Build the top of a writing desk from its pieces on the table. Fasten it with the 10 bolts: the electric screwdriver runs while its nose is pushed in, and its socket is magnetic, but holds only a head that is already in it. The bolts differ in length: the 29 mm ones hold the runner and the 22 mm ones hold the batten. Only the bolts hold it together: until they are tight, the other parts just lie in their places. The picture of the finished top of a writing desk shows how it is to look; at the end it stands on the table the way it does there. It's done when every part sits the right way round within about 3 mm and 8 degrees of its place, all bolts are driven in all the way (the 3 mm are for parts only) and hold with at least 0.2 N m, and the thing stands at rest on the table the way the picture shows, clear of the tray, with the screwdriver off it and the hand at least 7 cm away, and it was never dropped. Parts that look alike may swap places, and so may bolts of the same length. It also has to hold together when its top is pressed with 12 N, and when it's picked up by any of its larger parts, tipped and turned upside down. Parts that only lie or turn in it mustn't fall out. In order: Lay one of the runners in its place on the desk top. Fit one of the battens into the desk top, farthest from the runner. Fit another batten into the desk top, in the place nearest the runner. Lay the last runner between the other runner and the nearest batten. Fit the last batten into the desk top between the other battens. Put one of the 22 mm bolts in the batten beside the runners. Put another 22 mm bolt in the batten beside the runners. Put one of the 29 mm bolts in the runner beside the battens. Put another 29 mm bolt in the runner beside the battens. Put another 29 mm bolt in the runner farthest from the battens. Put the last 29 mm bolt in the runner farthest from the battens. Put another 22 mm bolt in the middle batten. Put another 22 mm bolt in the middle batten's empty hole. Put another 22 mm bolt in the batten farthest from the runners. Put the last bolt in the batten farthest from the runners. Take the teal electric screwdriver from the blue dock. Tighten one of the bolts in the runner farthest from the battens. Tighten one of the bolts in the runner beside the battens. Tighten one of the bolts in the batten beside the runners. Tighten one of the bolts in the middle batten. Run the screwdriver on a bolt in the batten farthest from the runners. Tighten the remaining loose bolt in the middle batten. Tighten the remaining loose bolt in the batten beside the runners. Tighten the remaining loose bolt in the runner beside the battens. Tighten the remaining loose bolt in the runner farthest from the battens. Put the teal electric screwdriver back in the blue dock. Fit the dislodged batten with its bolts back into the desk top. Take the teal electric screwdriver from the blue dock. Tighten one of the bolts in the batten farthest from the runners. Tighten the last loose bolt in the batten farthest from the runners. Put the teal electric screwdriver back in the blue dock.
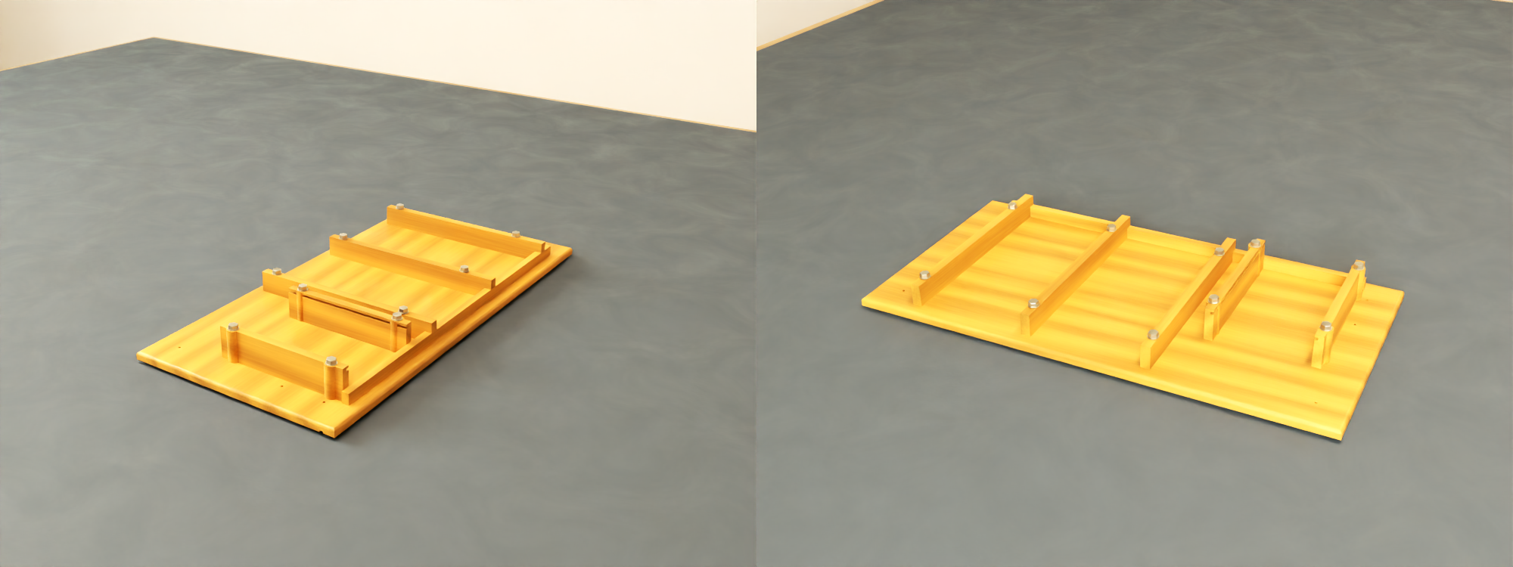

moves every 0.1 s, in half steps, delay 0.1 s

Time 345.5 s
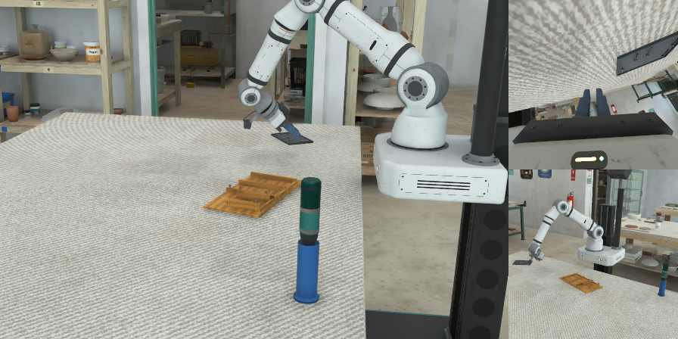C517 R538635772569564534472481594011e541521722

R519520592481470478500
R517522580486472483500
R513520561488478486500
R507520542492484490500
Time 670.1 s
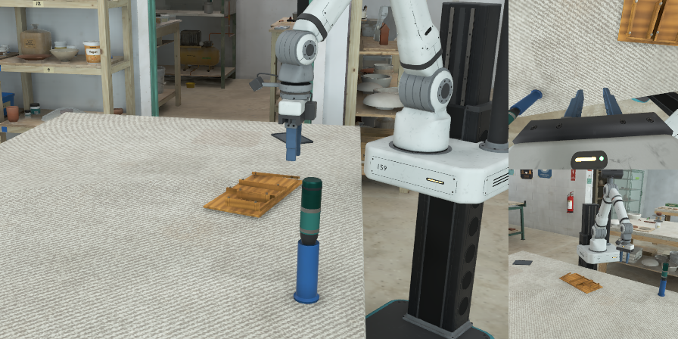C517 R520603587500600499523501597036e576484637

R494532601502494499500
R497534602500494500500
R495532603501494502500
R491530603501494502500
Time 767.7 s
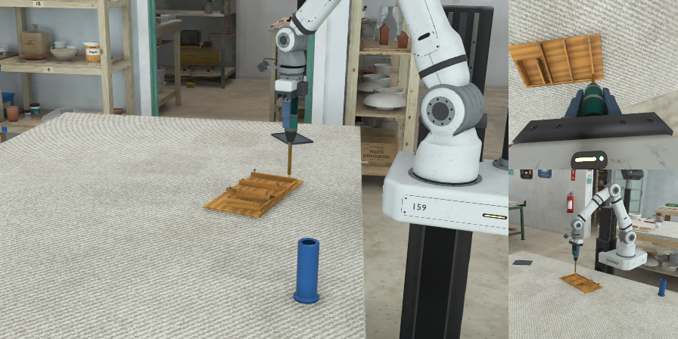C517 R523606675500600500543500590035e576484631

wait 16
R499502498
R501506497
R501508497
R502510499
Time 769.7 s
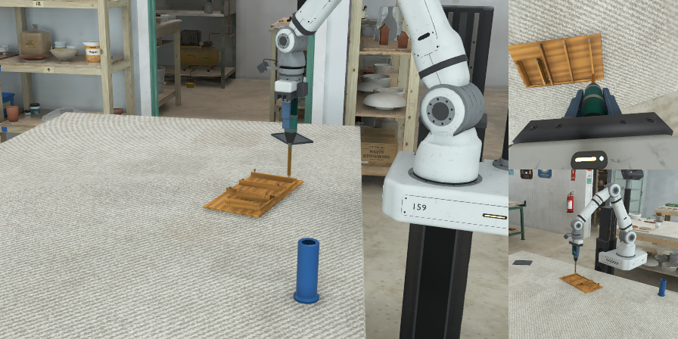C517 R522606675500600500543500590035e576484631

hold
hold
R500506500500502500500
hold
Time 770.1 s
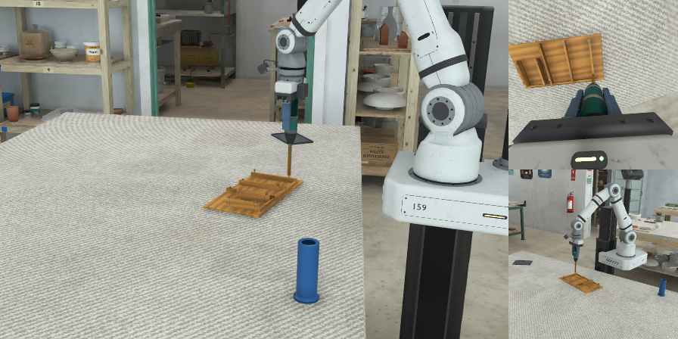C517 R522607675500600500543500590035e575484631

hold
hold
R502508499
hold
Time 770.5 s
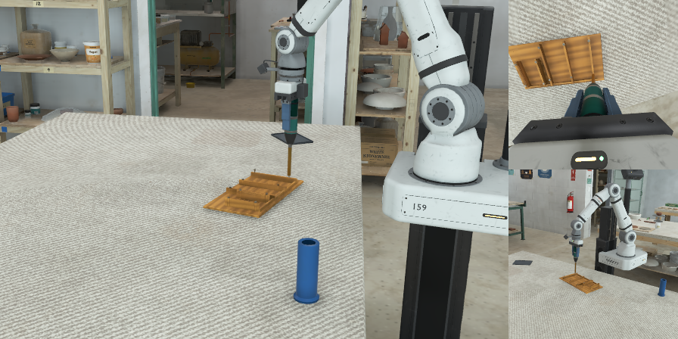C517 R522607675500600500544500590035e575484631

R500506500
hold
hold
R500508500500502500500
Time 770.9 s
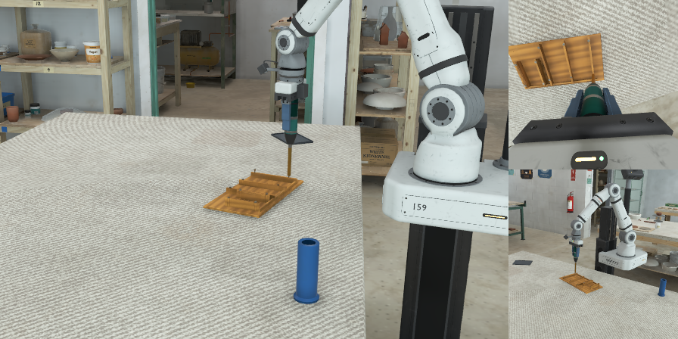C517 R522607675500600500544500590035e575484631

hold
hold
hold
hold
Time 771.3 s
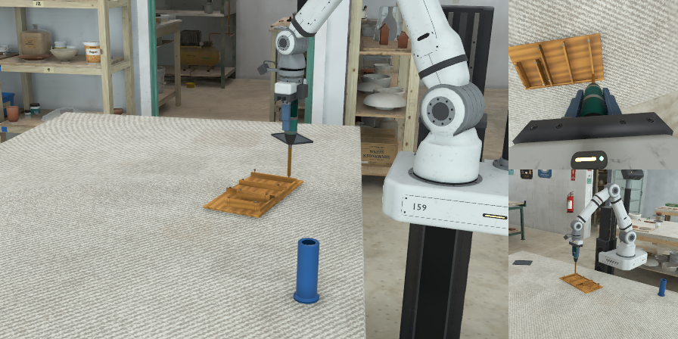C517 R522608675500600500545500589035e575484631

R502508499
hold
hold
hold
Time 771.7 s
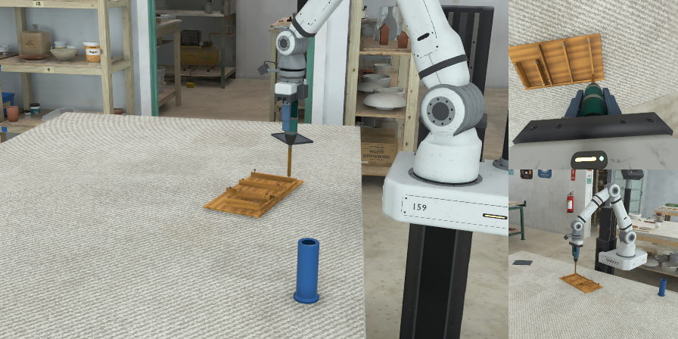C517 R523608675500600500545500589035e575484631

hold
hold
R500508500500502500500
hold
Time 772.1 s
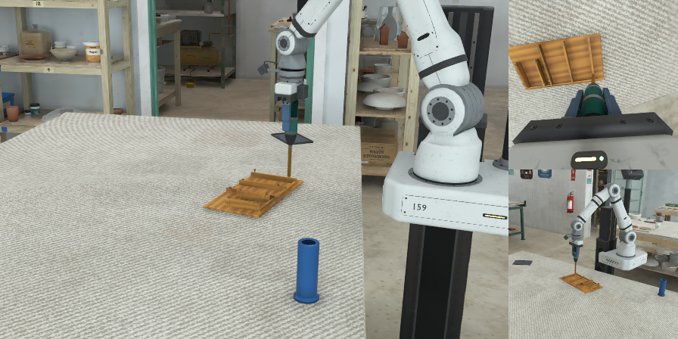C517 R523608675500600500545500589035e575484632

hold
hold
hold
R499508498
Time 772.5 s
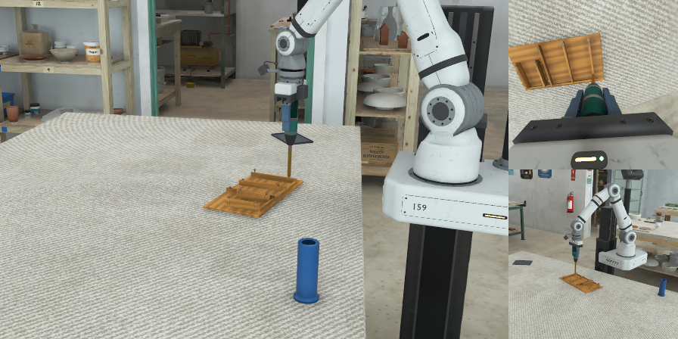C517 R522608675500600500545500589035e575484632

hold
hold
hold
R502506499500502500500
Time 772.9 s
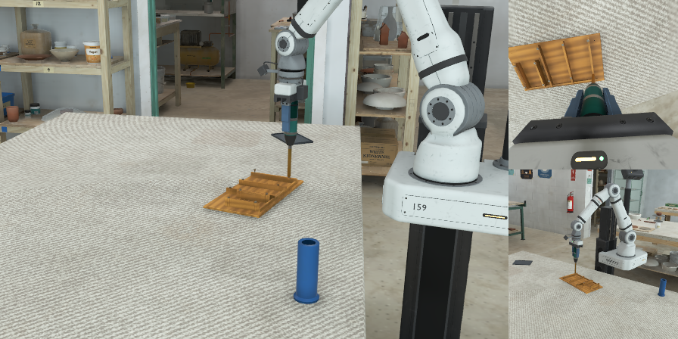C517 R522608675500600500545500589035e575485632

R502508499
hold
hold
hold
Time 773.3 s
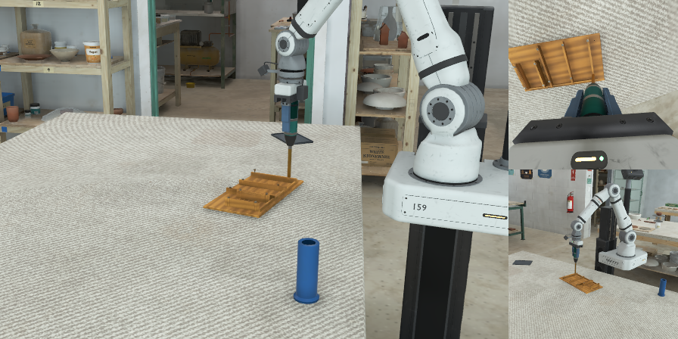C517 R522608675500600500546500589035e575484632

hold
hold
R500508500
hold
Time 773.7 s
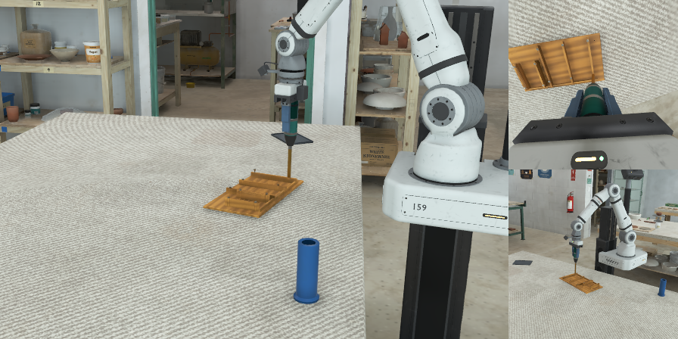C517 R522608675500600500546500589035e575485632

hold
R502508499500502500500
hold
hold
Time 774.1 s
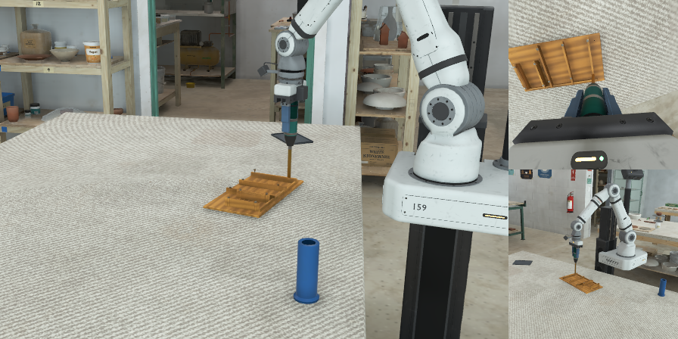C517 R522609675500600500547500588035e574485632

hold
hold
R500498500500502500500
R500498500500500500500
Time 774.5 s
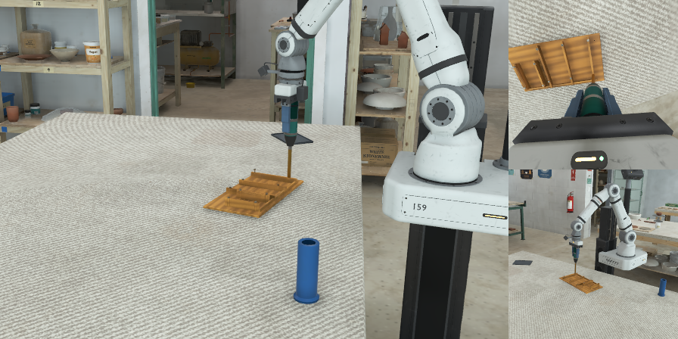C517 R522609675500600500547500588035e575484632

hold
hold
hold
hold
